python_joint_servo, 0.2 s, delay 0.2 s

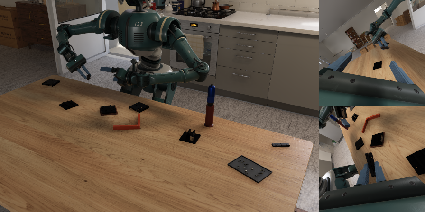R joints 53 73 -67 123 -65 51 -25, 352 -148 909, -1 77 -64, 83 -35 -43, 18. L joints 40 55 -54 108 -32 46 -131, 411 71 981, 1 -100 -5, -72 3 -70, 110. Torso joints 362. Base. Camera 1557 1081 1551, -76 -47 -45, -52 85 0
right.servo_j([0.920, 1.267, -1.178, 2.143, -1.133, 0.888, -0.428])
right.gripper.move(0.018)
left.servo_j([0.699, 0.967, -0.948, 1.887, -0.553, 0.796, -2.282])
left.gripper.move(0.110)
torso.move(0.362)
base.move(0.000, 0.000, 0.000)

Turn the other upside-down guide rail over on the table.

right.servo_j([0.809, 1.021, -1.076, 2.004, -0.828, 0.727, -0.546])
right.gripper.move(0.000)
left.servo_j([0.674, 0.947, -0.924, 1.877, -0.528, 0.801, -2.320])
